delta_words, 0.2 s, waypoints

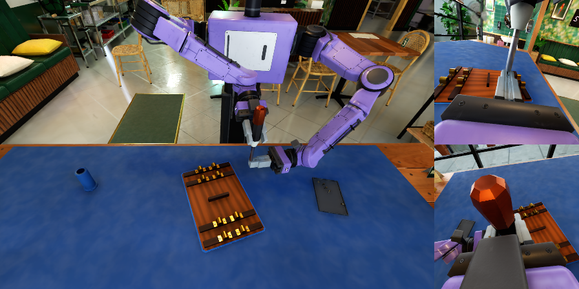R 131 401 465, 15 51 -85, -98 0 -18, 35. L 137 525 480, -99 1 -17, -17 0 99, 2. Base. Camera 634, 1 68 74, 100 -2 0

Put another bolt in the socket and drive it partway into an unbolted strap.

R down 3 tipaway 0 close 9 L right 1 down 4 away 1 tipleft 1 close 2
